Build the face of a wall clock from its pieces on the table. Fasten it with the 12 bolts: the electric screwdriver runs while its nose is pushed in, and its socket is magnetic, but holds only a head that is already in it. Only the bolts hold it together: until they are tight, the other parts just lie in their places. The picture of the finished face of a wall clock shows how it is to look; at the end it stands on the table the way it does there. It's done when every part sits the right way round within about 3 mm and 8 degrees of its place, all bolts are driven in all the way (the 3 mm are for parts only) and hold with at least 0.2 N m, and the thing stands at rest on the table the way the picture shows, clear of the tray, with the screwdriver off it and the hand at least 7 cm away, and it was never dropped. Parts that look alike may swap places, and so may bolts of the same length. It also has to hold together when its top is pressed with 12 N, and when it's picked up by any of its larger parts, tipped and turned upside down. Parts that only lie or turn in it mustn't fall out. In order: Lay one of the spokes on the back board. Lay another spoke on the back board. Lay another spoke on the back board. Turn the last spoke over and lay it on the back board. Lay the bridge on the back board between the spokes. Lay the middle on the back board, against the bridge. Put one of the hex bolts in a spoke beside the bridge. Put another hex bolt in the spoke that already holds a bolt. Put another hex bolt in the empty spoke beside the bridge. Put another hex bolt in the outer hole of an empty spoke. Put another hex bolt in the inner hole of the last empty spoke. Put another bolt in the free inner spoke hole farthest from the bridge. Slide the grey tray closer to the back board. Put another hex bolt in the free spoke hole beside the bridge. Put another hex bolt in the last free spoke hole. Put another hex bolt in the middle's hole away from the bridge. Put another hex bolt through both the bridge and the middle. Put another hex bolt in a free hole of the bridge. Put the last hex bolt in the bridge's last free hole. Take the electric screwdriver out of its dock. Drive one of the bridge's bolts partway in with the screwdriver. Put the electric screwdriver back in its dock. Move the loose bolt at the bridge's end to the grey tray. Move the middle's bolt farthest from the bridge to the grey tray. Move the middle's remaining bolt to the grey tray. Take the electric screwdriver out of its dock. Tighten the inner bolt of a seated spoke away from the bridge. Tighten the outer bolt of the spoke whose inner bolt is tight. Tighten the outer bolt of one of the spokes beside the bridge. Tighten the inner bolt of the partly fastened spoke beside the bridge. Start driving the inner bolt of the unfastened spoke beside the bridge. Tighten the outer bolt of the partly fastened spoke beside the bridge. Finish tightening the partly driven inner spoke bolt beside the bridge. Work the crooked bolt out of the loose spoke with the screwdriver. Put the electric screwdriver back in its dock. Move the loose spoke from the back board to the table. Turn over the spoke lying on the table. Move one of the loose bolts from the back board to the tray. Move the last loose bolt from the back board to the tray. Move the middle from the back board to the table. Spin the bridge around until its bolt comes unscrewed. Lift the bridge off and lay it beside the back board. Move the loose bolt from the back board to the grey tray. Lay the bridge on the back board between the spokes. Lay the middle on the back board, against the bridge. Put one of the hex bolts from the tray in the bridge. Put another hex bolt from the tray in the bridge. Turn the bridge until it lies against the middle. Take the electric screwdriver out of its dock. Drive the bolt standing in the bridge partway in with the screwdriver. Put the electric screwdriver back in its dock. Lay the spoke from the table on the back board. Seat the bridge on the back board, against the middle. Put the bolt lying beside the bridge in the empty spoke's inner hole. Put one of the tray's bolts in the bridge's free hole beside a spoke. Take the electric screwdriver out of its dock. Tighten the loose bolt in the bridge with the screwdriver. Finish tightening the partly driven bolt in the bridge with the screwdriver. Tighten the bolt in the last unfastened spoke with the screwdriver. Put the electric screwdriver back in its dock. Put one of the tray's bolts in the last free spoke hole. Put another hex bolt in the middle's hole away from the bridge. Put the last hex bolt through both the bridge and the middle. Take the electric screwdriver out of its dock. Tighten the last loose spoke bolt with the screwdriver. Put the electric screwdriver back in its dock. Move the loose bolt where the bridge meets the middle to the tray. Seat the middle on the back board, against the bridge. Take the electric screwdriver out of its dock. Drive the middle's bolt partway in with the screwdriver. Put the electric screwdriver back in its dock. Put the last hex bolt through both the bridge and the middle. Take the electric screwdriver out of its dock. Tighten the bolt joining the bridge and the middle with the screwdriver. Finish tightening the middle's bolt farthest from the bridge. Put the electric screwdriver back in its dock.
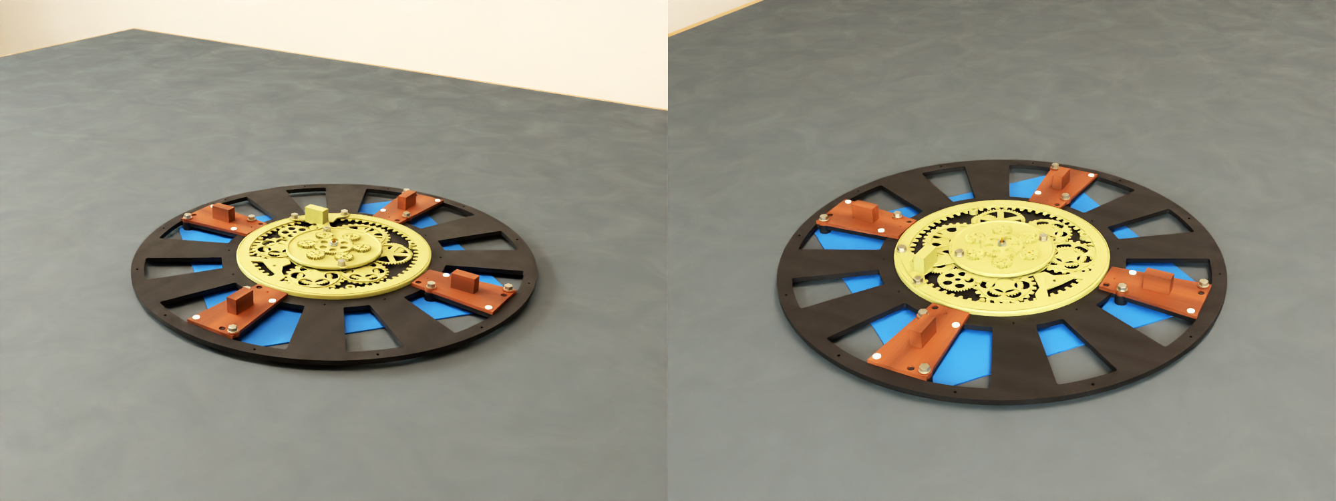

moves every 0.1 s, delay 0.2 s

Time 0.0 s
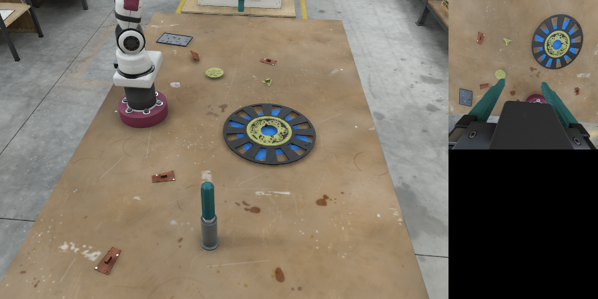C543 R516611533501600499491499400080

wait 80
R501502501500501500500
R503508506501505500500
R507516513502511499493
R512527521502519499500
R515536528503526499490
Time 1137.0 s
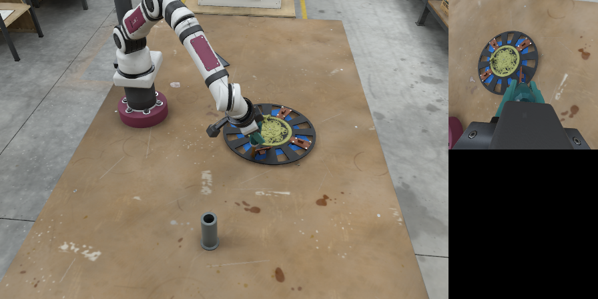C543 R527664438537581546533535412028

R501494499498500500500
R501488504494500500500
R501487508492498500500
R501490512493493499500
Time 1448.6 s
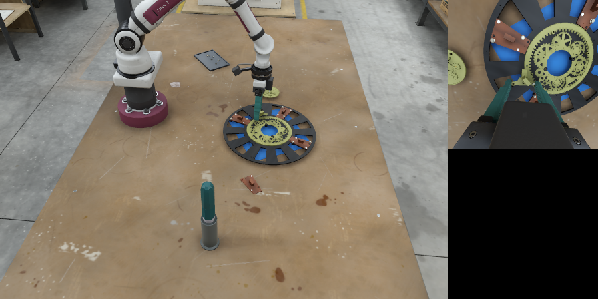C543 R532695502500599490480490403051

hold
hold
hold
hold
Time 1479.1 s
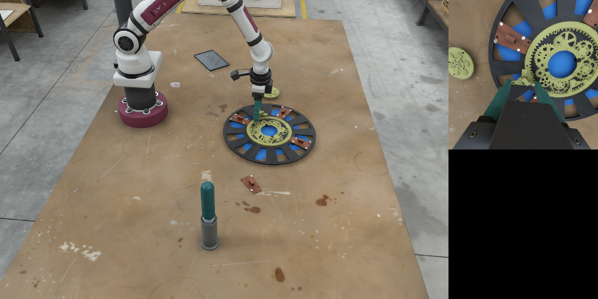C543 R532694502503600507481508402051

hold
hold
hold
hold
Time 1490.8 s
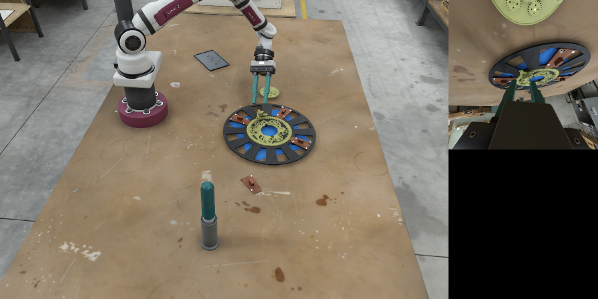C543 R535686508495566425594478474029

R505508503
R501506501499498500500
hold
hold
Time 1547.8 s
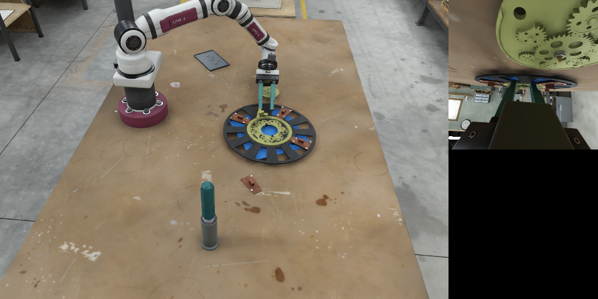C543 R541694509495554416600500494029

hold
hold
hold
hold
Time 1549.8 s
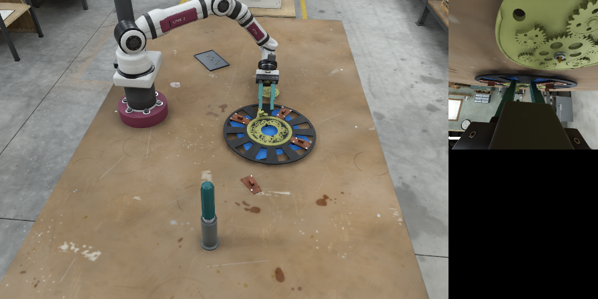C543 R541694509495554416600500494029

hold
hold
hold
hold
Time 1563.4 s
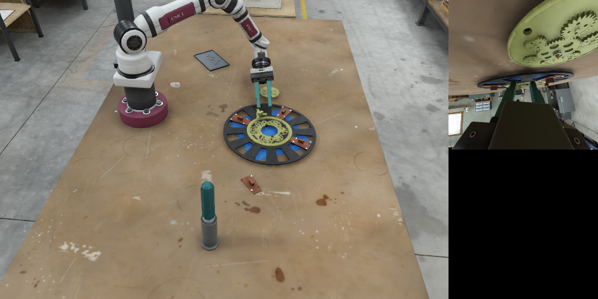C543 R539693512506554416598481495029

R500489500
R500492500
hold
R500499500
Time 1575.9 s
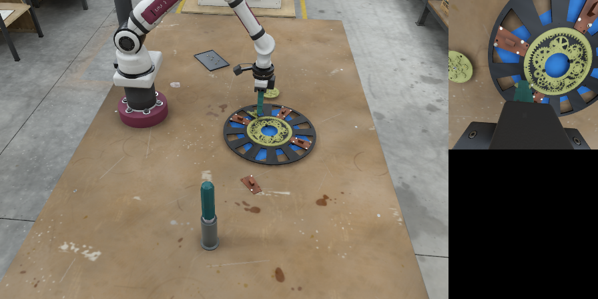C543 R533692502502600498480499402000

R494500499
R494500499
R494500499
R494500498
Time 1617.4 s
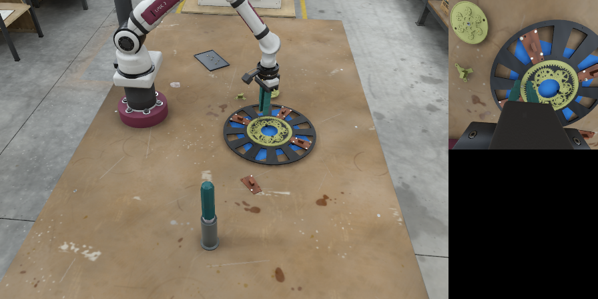C543 R537689499501600500549500413013

hold
hold
R500500500500500500503
hold
hold
R500500500500500500497
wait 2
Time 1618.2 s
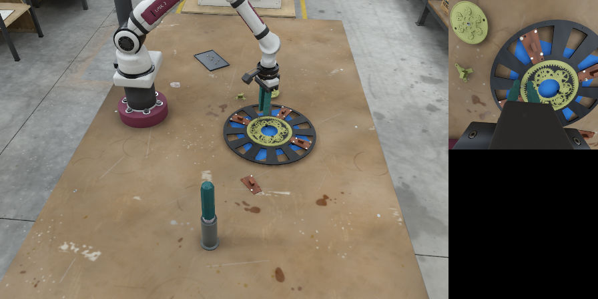C543 R537689499501600500549500413016

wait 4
R500500500500500500503
hold
R500500500500500500497
hold
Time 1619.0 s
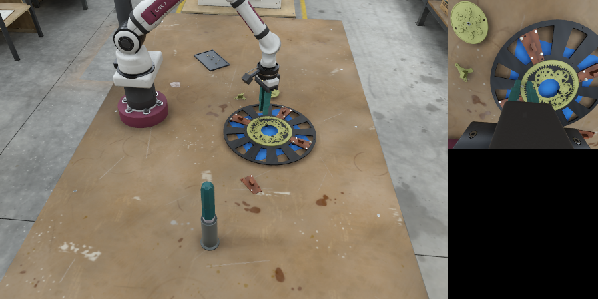C543 R537689499501600500549500413014

hold
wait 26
R499500500
R497502499500498500500
R494504497500495500500
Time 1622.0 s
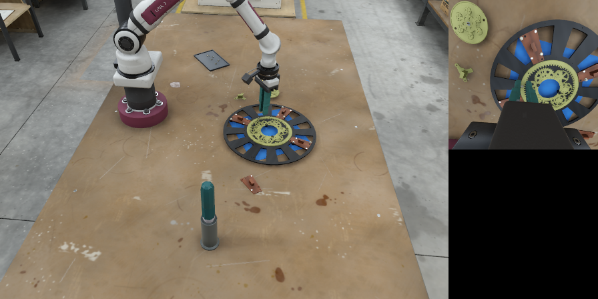C543 R537689499501600500549500413011

R492505496500494500500
R492505496500494500500
R494504497500496500500
hold
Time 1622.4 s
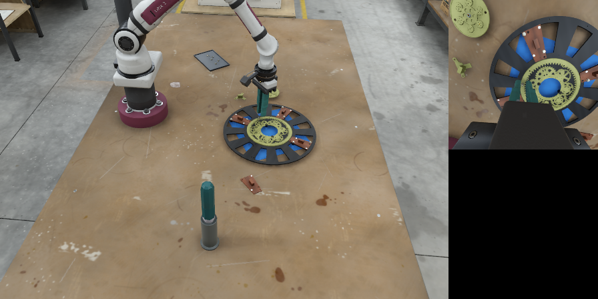C543 R535690498502600501554500416011

hold
hold
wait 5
R500502500
R500503500
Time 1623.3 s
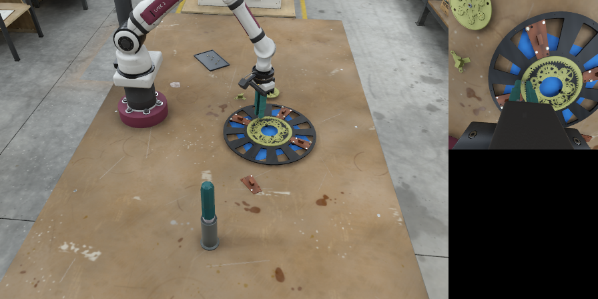C543 R533691497501600501557500418011

R500504500
R500504500
R500503500
R500503500
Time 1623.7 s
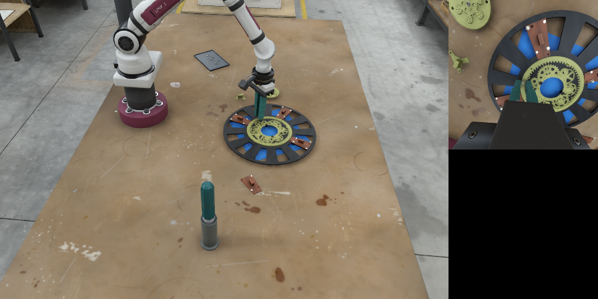C543 R533693498501600501557500418011

R500503500
R500502500
R500501500
hold
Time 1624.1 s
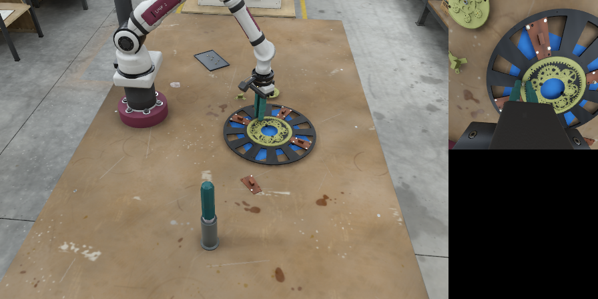C543 R533694497501600501557500418011

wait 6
R500500500500499500497
hold
hold
R500500500500500500497
hold
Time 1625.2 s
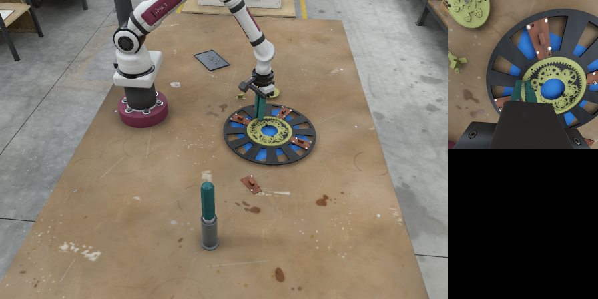C543 R533694497501600501557500418007

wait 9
R500499500
hold
R500498501
R500497501
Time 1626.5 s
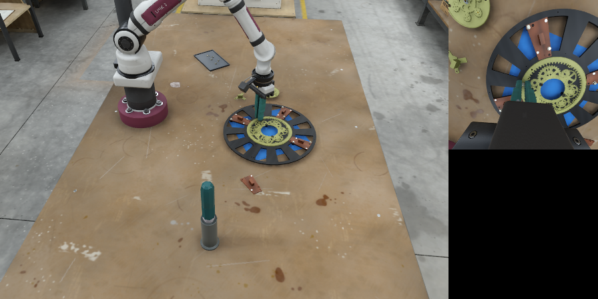C543 R533694498502600501557500418006

R500495501500500500504
R501494500
R501494500
R501494500
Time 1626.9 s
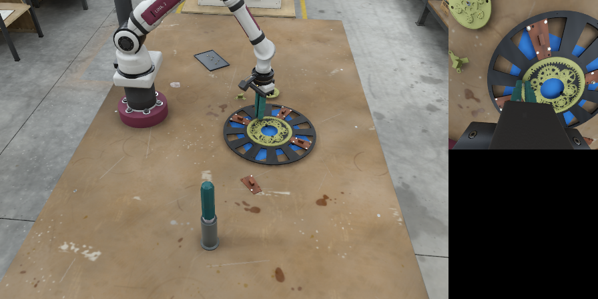C543 R533693498502600501557500418006

R500495500
hold
hold
hold
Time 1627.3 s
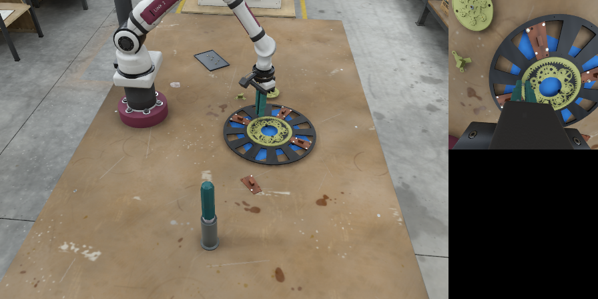C543 R534691498502600501557499418006

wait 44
R500497501
R499493502500501500500
R496490509500503500500
R491489519500506501500
R485492532500509502500
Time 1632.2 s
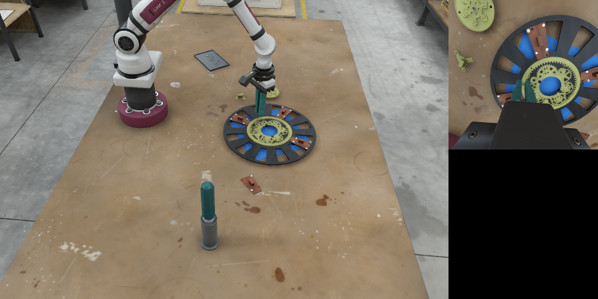C543 R534689498502600500557499418006

R480496543501512503500
R477499549502514503500
R475502549502514503500
R474502550502514504500
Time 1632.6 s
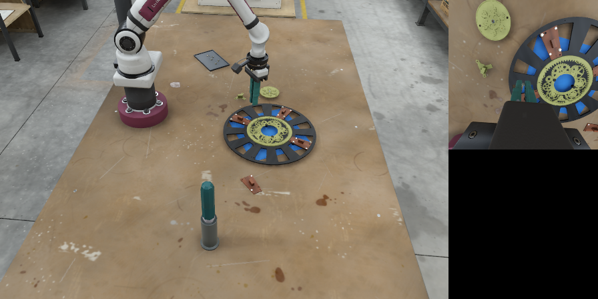C543 R528686510500600500546499411006

R475502552501515504500
R475501552501515504500
R474501551502514503500
R474501550502515503500
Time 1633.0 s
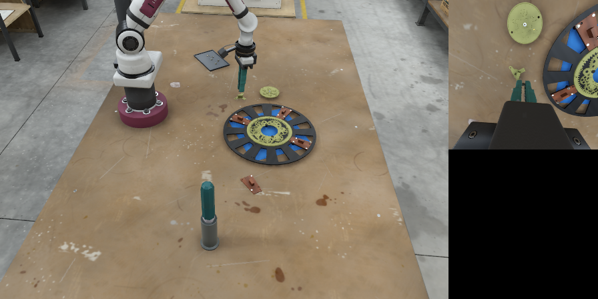C543 R517686531496600500527501404006

R476501551501515504500
R477501551501515504500
R477501551501515504500
R476501550501514504500
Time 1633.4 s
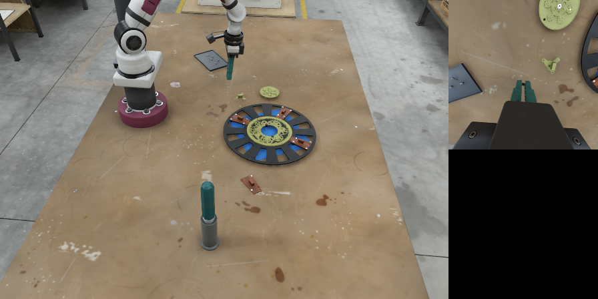C543 R506687551493600501506501400006

R476501550501514504500
R476501551501515503500
R476501551501515503500
R479504545501512503500
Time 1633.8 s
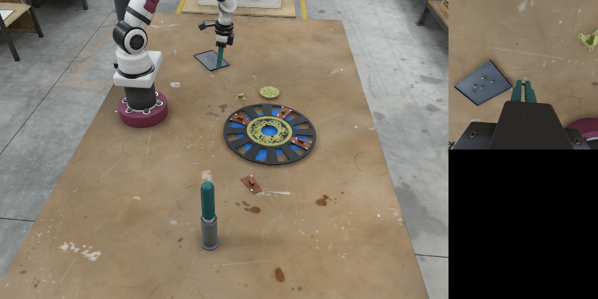C543 R496687572489599502486500401006

R484510534501509503500
R490513521501506502500
R496512510501503501500
R499508503
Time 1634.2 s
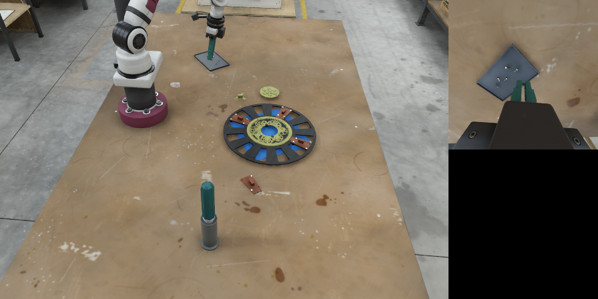C543 R487689589486599503469498405006

hold
R500501500
hold
hold
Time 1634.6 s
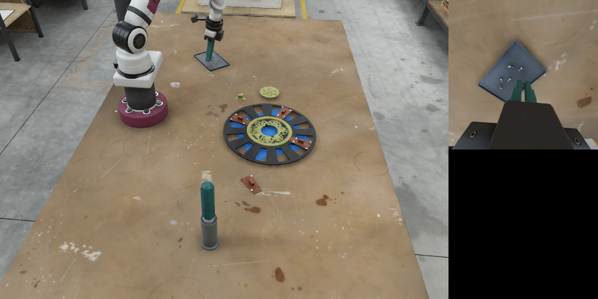C543 R486692592485599504466499406006

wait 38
R500501500
R501503500
R501505500
R501506500500501499500
R501506500
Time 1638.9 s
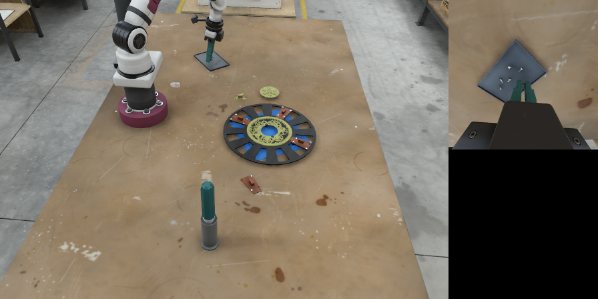C543 R486693592485599504466499406006

R501505500
R500504500
R500503499
R500500500
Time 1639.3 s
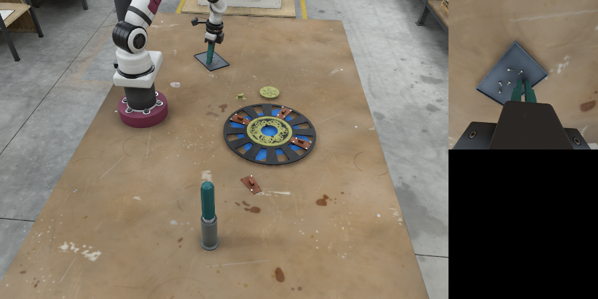C543 R486696592486599504465499406006

hold
hold
hold
hold
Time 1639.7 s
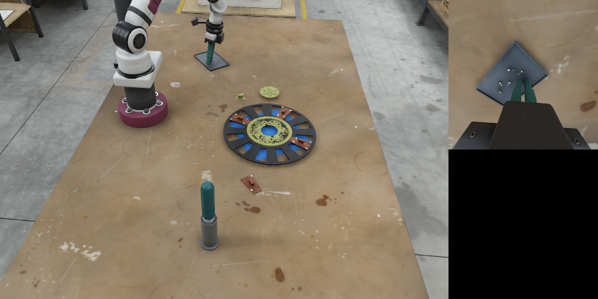C543 R486696592486599505465499406006

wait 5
R500500500500500500514
R500500500500500500505
hold
R500500500500500500495
hold
hold
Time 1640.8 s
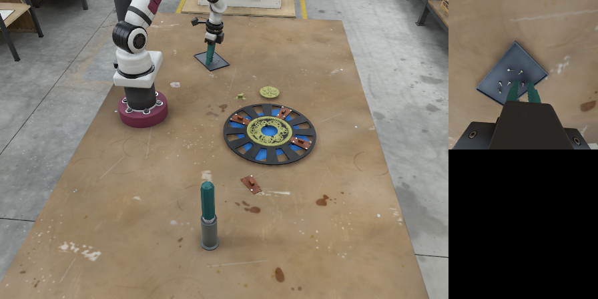C543 R486696592486599505465499406011

R500500500500500500496
hold
hold
R500497500
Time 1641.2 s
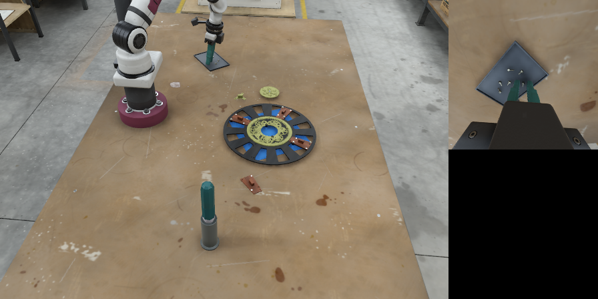C543 R486696592486599505465499406015

R502493501
R508486504499497497500
R515481507498494494508
R521478509497491492500
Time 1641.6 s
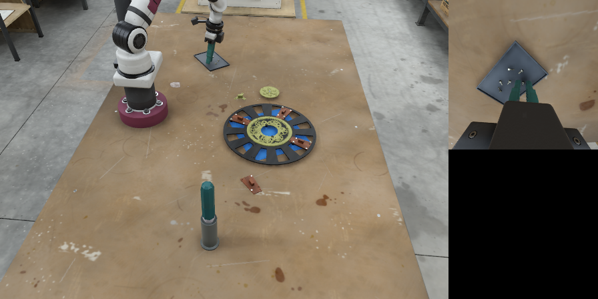C543 R486694592486599504465499406011

R525478511497490491500
R522482510497491492500
R515489506498494494500
R508495503
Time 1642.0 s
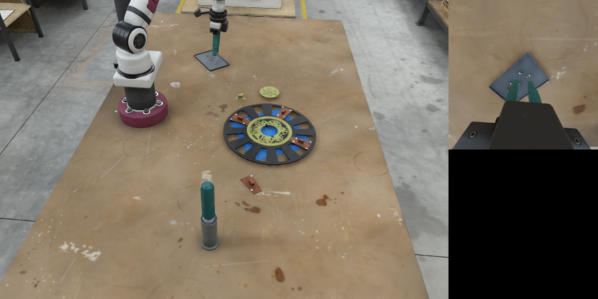C543 R495685596496600500476499403019

R503498501500499498500
R500500500
hold
hold
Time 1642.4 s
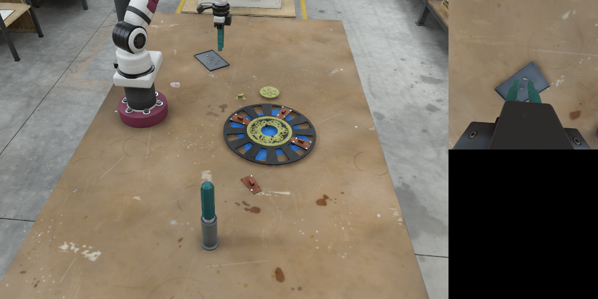C543 R499682598501600498481498402019

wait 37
R501500499
R503501491500499500500
R506501481500498500500
R509502466500496500500
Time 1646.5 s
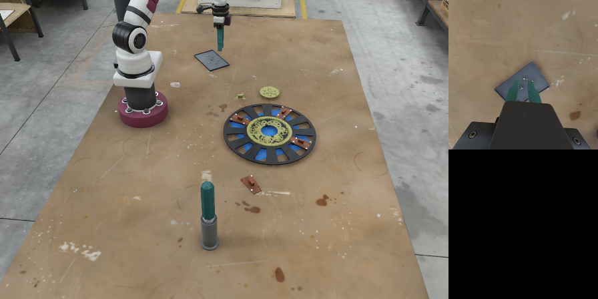C543 R499682598502600498482499402019

R511502454499495500500
R514502447499494500500
R516501445499494500500
R518501443499493500500
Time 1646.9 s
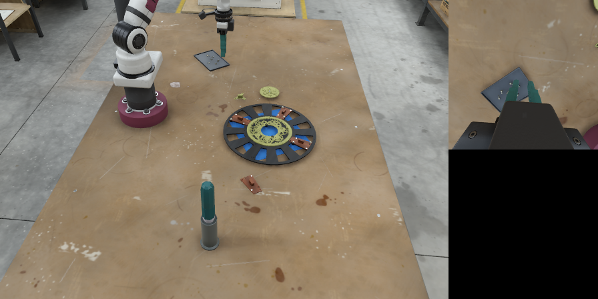C543 R502683585502600499487499401019

R520502443499493500500
R519502444499494500500
R518502445498494500504
R518502446498494500500
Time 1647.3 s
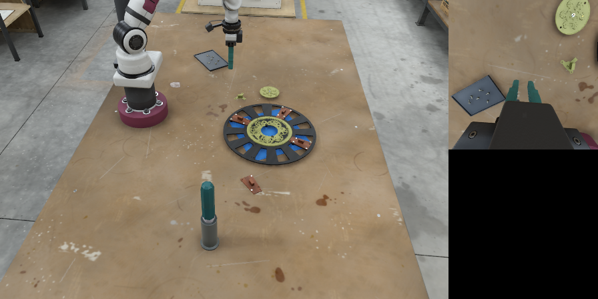C543 R510684562502600500496500400019

R517502448498494500500
R513501458499495499500
R509501471499497499500
R505501486
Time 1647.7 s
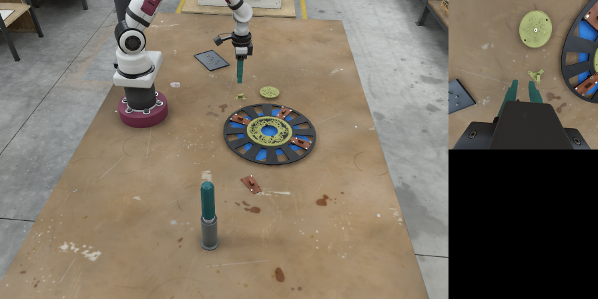C543 R518685540501600500505500400023

R502501495
hold
hold
hold
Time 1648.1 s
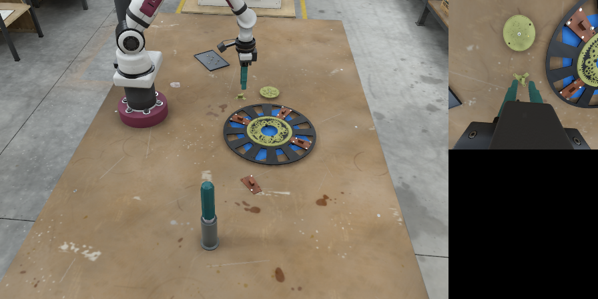C543 R520685532502600500507499400023

hold
hold
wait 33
R498506500500499500500
R495514500
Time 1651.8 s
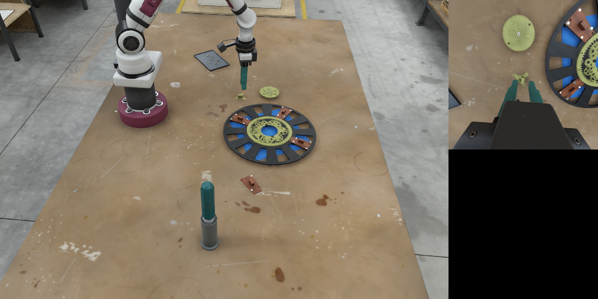C543 R520685532502600499507499400023

R494520500
R495521500
R497517500
R498511500500500500477
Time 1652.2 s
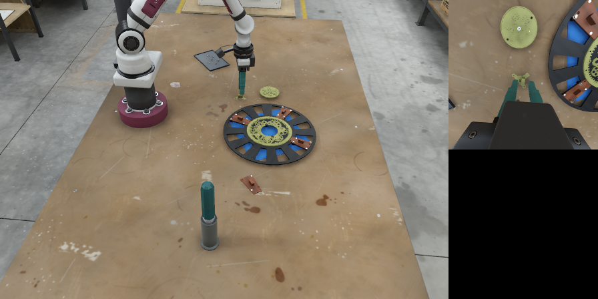C543 R519691532502600499508499400023

R499505500
R500502500
hold
hold
